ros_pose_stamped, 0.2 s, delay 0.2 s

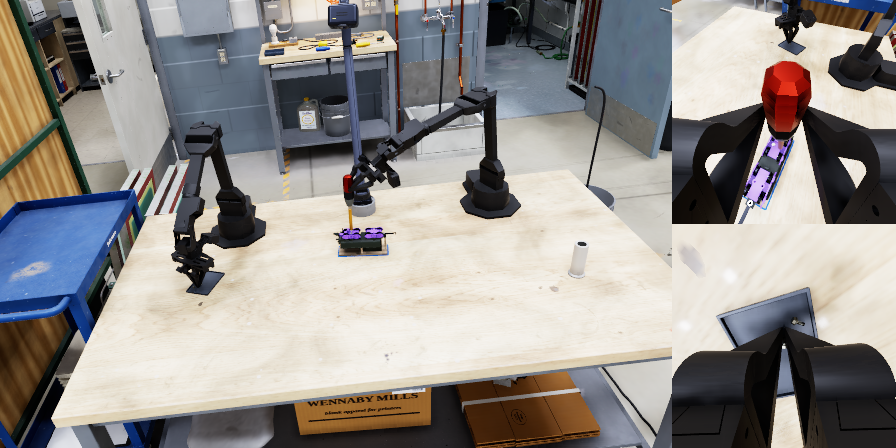R 368 -566 15, 1 0 -100, -57 -82 0, 2. L 252 -53 238, 22 -81 -55, -97 -26 0, 30. Camera 1719 -132 1003, -85 1 -52, 7 99 -9
right_pose: {position: {x: 0.3676, y: -0.5664, z: 0.0150}, orientation: {x: -0.954, y: 0.301, z: -0.006, w: 0.000}}
right_gripper: {position: 0.0019}
left_pose: {position: {x: 0.2524, y: -0.0530, z: 0.2376}, orientation: {x: 0.698, y: -0.538, z: 0.376, w: 0.288}}
left_gripper: {position: 0.0303}

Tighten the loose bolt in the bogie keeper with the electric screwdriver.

right_pose: {position: {x: 0.3674, y: -0.5662, z: 0.0150}, orientation: {x: -0.954, y: 0.300, z: -0.006, w: 0.000}}
right_gripper: {position: 0.0001}
left_pose: {position: {x: 0.2523, y: -0.0532, z: 0.2377}, orientation: {x: 0.698, y: -0.538, z: 0.376, w: 0.287}}
left_gripper: {position: 0.0203}
